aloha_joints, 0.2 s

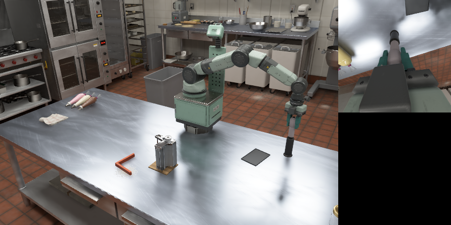R joints -82 58 14 61 -14 62 108, 19 600 194, 1 0 -100, -21 -98 0, 34. Camera 1507 891 947, -72 -54 -43, -59 81 -4
[-1.432, 1.021, 0.237, 1.073, -0.242, 1.076, 1.885, 0.36]

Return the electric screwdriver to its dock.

[-1.432, 1.021, 0.237, 1.073, -0.242, 1.076, 1.885, 0.56]
